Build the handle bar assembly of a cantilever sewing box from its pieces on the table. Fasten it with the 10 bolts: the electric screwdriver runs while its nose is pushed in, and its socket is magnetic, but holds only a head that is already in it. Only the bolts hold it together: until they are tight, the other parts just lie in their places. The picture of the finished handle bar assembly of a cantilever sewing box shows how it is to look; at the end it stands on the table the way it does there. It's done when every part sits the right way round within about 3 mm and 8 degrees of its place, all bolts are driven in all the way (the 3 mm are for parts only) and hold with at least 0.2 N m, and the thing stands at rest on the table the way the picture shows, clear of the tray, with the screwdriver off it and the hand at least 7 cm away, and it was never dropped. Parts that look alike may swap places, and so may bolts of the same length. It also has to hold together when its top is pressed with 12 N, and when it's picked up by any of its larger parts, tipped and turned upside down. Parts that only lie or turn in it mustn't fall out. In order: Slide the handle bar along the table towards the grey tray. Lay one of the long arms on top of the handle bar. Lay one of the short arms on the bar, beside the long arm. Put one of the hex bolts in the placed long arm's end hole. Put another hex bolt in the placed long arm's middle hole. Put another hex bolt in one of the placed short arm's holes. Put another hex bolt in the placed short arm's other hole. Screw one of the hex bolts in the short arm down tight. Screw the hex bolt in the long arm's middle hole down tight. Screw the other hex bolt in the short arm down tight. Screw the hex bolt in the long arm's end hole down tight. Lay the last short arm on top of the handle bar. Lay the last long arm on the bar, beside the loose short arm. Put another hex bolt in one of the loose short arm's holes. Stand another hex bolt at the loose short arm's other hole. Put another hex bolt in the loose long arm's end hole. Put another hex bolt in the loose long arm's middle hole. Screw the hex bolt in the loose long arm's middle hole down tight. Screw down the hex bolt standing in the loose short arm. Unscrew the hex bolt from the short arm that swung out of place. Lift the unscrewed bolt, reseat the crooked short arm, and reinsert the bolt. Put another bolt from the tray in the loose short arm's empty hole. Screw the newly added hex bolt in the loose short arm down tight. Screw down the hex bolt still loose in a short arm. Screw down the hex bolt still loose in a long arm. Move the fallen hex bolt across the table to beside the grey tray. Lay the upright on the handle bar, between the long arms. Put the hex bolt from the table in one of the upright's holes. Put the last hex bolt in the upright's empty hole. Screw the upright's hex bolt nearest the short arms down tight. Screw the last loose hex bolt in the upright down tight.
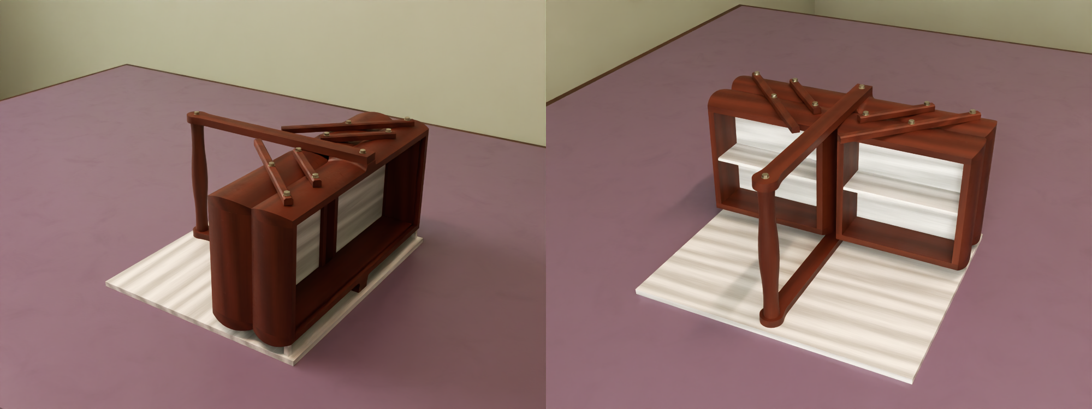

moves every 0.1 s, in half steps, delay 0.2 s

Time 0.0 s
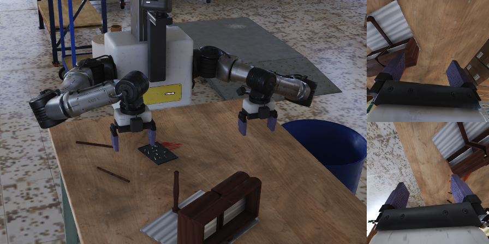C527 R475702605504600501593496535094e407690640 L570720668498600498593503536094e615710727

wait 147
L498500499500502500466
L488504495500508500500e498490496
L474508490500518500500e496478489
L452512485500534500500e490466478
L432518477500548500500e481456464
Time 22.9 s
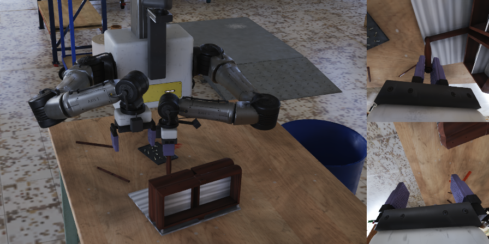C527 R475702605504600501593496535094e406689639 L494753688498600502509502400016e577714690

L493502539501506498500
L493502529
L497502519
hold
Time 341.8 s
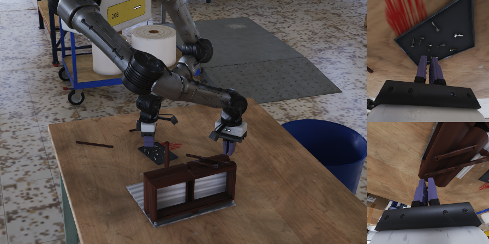C527 R546739663496600501401496514006e478657635 L474780745499600503498503400010e522702804

R500500500500396500500
R501500498500396500500
R500500500500412500500
R499500502500452500500
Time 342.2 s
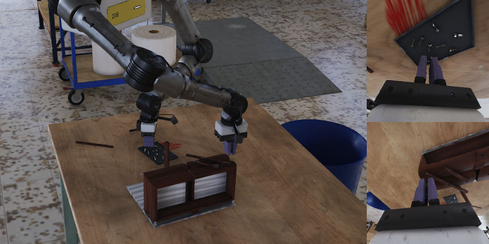C527 R545739661496600498419496441006e479655635 L474780745499600503498503400010e522702804

hold
R500500500500498500500
hold
hold
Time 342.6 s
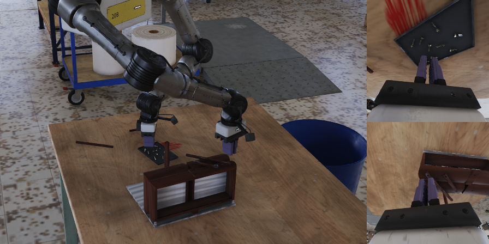C527 R545739661497600497428496431006e479654635 L474780745499600503498503400010e522702804

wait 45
R501504498
R505512497
R507518495
R505520494
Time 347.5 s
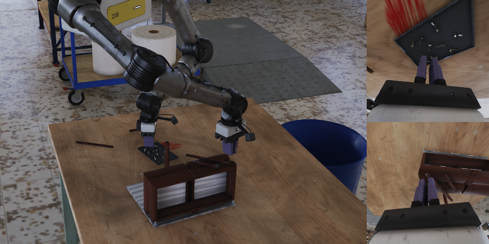C527 R546740661497600497428496431006e479655636 L474780745499600503498503400010e522702804

R502518494
R503514497e505502507
hold
R500502500
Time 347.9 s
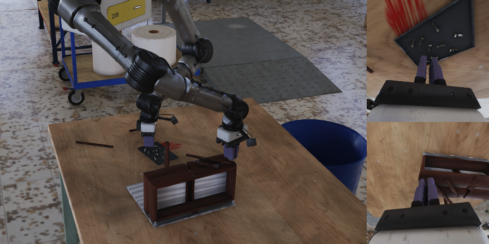C527 R546744660497600498428496431006e480657638 L474780745499600503498503400010e522702804

hold
hold
hold
hold
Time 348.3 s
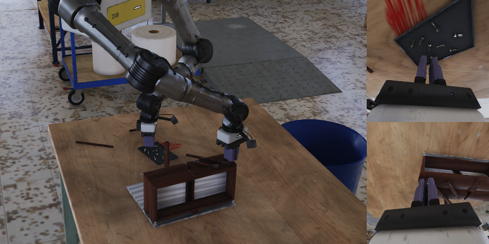C527 R546745660497600497428496431006e480657638 L474780745499600503498503400010e522702804

hold
R500502500
R500504500
R500506500
R500506500
R499506502
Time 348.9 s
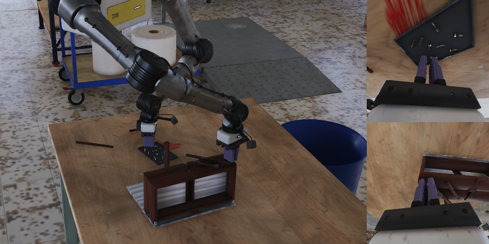C527 R547745660497600497428496431006e480657639 L474780745499600503498503400010e522702804

hold
hold
hold
hold
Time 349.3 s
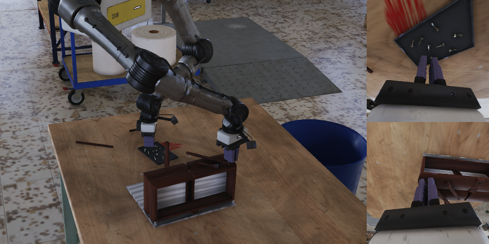C527 R547745660497600497428496431006e480658639 L474780745499600503498503400010e522702804

hold
hold
R496506505
hold
R496504502
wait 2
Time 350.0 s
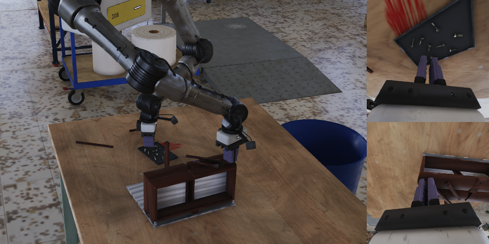C527 R546746660497600497428496431006e480658639 L474780746499600503498503400010e522702804

R501500498
R503502500
hold
R502500501
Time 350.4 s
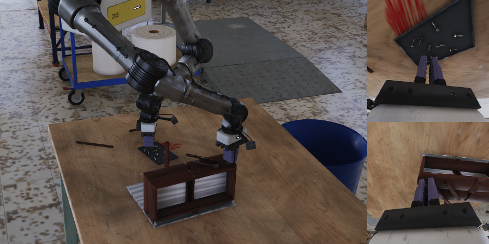C527 R546746660497600497428496431006e480658639 L474780745499600503498503400010e522702804

hold
R499500502
R497500503
hold
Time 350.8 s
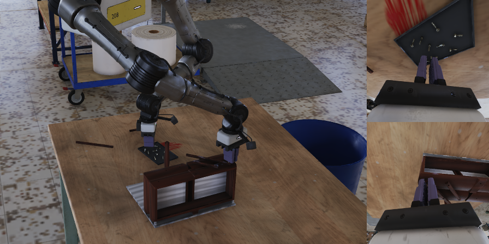C527 R546746660497600497428496431006e480658639 L474780745499600503498503400010e522702804

R498500499
R497500497
R498500499
R501500498
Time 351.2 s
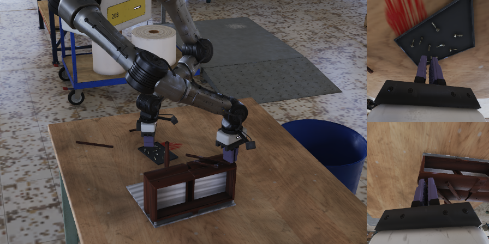C527 R546746660497600497428496431006e480658639 L474780745499600503498503400010e522702804

R503500500
hold
hold
R500502500
